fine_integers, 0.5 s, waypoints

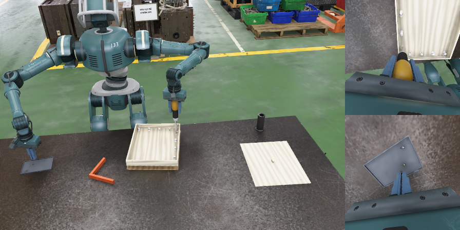R 484 -381 43, 0 -1 -100, -17 -99 1, 2. L 367 357 180, 2 -1 -100, -37 -93 0, 36. Base. Camera 1708 281 1035, -84 4 -55, 7 100 -4
48430,-38066,4282,31231,-2657,-4,176,36691,35721,17981,30762,-5972,282,3582,0,0,0

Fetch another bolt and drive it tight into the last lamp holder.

48420,-38077,4282,31235,-2657,-3,16,36683,35691,18066,30763,-5974,283,16,-1,8,0
